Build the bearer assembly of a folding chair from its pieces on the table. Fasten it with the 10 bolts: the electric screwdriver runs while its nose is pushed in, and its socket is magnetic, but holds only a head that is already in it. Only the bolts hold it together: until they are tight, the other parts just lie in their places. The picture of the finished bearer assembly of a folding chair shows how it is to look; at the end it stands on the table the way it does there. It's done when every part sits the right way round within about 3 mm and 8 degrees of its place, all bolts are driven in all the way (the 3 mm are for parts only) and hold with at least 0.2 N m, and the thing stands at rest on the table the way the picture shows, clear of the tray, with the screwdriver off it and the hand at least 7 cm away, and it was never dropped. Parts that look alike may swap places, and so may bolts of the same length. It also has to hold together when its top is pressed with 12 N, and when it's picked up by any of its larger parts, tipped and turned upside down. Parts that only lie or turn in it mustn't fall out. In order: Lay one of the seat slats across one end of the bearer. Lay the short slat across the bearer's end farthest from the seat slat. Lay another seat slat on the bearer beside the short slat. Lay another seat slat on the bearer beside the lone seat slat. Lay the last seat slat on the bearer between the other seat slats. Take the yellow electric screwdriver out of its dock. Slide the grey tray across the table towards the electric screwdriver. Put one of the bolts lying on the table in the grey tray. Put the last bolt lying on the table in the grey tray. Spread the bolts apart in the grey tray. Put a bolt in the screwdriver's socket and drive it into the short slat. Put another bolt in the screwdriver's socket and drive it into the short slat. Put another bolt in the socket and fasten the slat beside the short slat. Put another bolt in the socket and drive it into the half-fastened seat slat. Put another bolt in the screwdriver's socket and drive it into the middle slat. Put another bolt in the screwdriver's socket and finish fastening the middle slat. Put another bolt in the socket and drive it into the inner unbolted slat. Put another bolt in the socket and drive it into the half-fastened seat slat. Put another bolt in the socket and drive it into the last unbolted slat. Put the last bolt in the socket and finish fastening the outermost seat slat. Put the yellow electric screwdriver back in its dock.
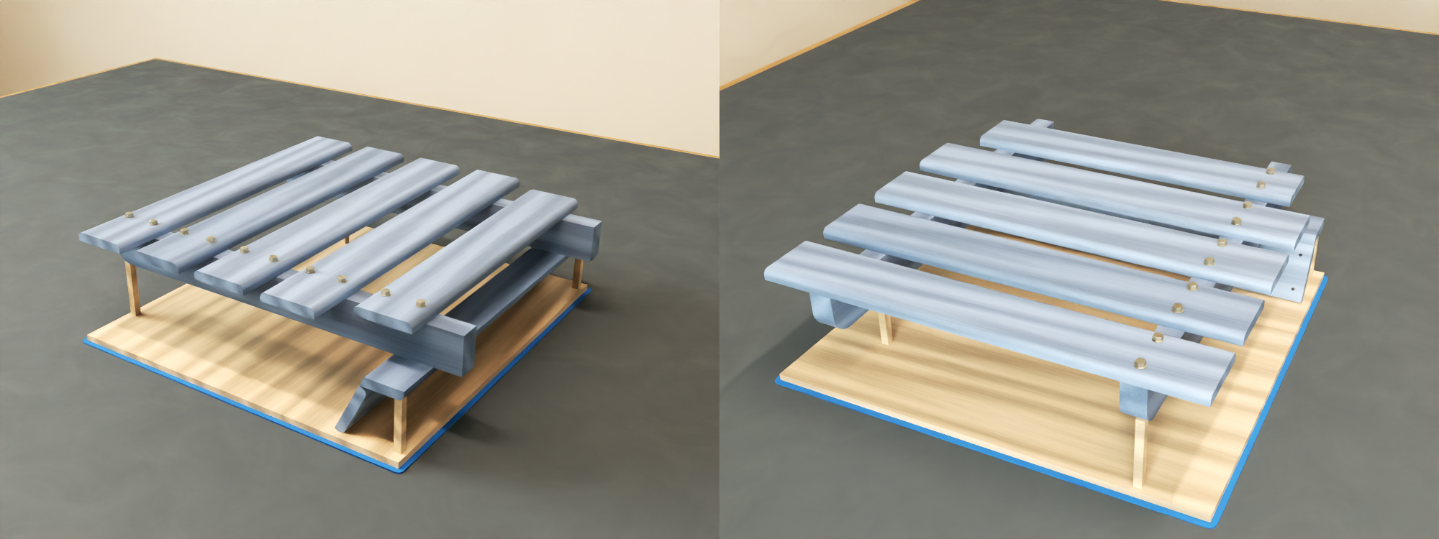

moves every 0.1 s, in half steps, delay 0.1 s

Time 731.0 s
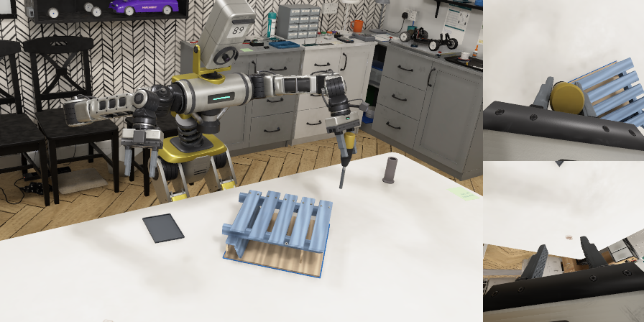C526 R446678584501584445599494491060e386657646 L606672637530590468426501433036e596641722

L563498590500484500500
L563496588500484500500
L561494588500482500500
L561494588502482500500
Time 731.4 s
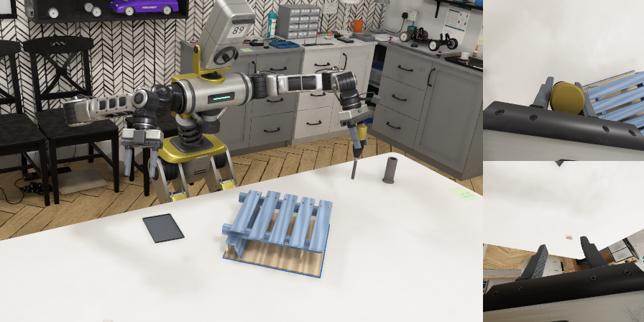C526 R446678584501584445599494491060e386657646 L620672656534590471434500424036e603642739

L563496588502482500500
L563496588500484500500
L563498588500484500500
L563496588500482500500
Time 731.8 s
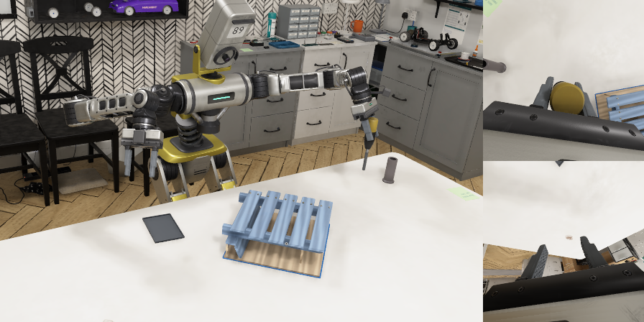C526 R446678584501584445599494491060e386657646 L632671672537590475443501418036e607644754

L563496588500482500500e498504562
L563498590500484500500
L561498590500484500500
L561498590502482500500
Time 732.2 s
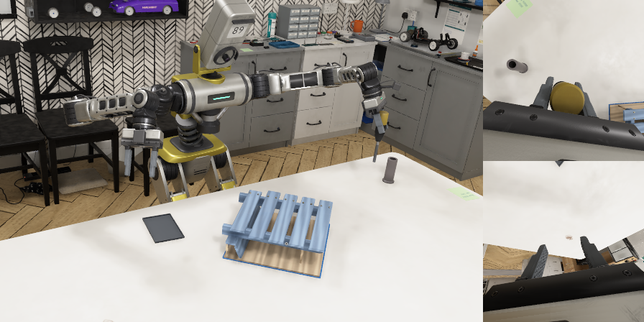C526 R446678584501584445599493491060e386657646 L647671693539590480455500411036e607646768

L561496588502482500500
L561496588500482500500
L557496584500484500500
L553494576500486498500
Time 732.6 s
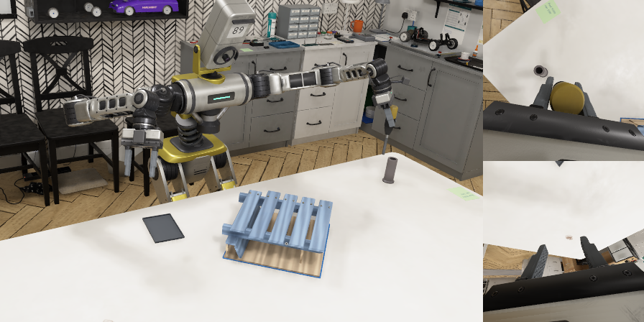C526 R446678584501584445599494491060e386657646 L659671710541590486466501406036e605649777

L546494564500488498500
L536496549500490500500
L523498533500492500500
L515498521
